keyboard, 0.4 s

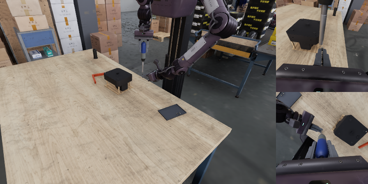R 38 326 969, 0 100 0, -99 0 10, 30. L 48 510 967, -69 41 59, 65 -1 76, 2. Base. Camera 1394, 1 55 83, 100 -1 0

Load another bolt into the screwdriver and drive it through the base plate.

R> x30 L> a1 r7 s4 e1 x2
